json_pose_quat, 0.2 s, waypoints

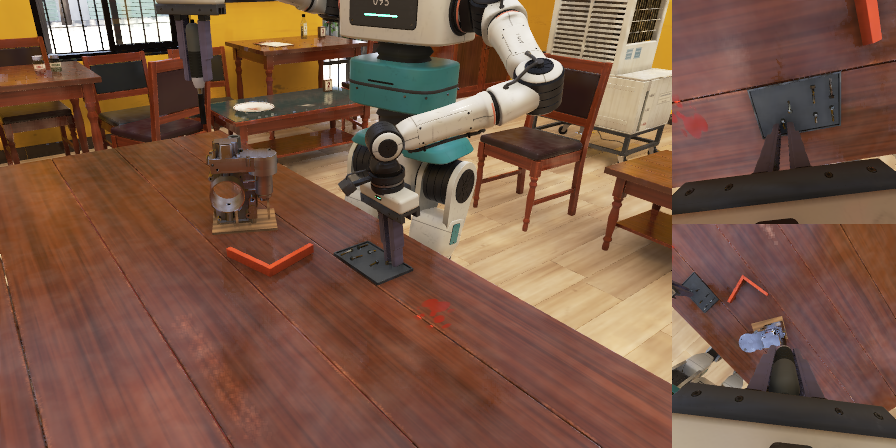R 581 -145 353, 1 1 -100, 50 -87 0, 30. L 441 284 18, -15 4 -99, -25 -97 0, 13. Base. Camera 1214 818 553, -67 -60 -44, -67 74 1
{"right": {"position": [0.581, -0.145, 0.353], "rotation": [0.004, -0.966, -0.259, -0.006], "gripper": 0.030}, "left": {"position": [0.441, 0.284, 0.018], "rotation": [0.009, -0.989, 0.127, 0.079], "gripper": 0.013}, "base": [0.000, 0.000, 0.000]}

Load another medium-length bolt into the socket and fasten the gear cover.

{"right": {"position": [0.580, -0.145, 0.354], "gripper": 0.000}, "left": {"position": [0.441, 0.284, 0.016], "gripper": 0.000}}
